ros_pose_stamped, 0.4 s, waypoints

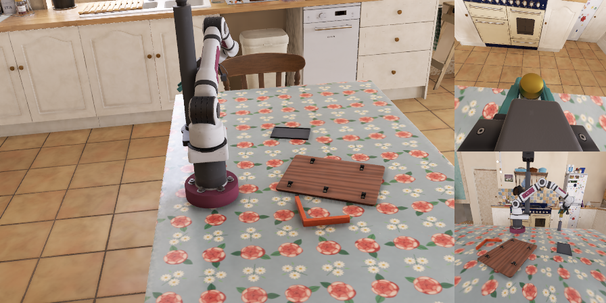R -101 479 202, -82 1 -57, 1 100 1, 36. Camera 45 -1306 819, 1 89 -46, 100 -4 -7
pose: {position: {x: -0.1007, y: 0.4793, z: 0.2021}, orientation: {x: -0.001, y: -0.887, z: -0.007, w: 0.462}}
gripper: {position: 0.0362}

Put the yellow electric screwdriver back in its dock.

pose: {position: {x: -0.0996, y: 0.4785, z: 0.1916}, orientation: {x: 0.000, y: -0.887, z: -0.007, w: 0.461}}
gripper: {position: 0.0262}
